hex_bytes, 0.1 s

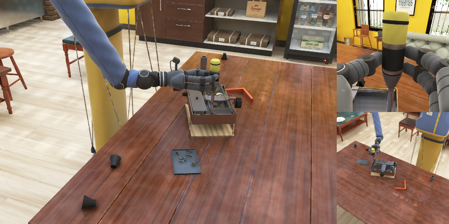R 173 496 1174, 100 -1 6, 6 0 -100, 31, tips 0 -27 177, 15 26 178, -15 26 178. Base. Camera 757, 0 48 87, 100 -1 0

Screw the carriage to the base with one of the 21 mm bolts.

7E27F87FB800800800E4F800800800800800800800800800800800800
